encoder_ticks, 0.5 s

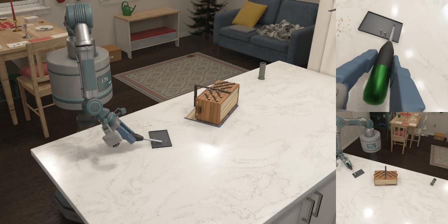R joints 54 67 96 75 41 26, 487 -351 813, 55 34 -77, 52 -85 -1, 36. Torso joints 305. Base. Camera 1124 -1556 1674, -31 83 -47, 94 35 -1
2658,2811,3138,2901,2518,2349,36,305,0,0,2048

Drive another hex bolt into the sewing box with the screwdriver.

2631,2821,3127,2923,2512,2356,0,305,0,0,2048
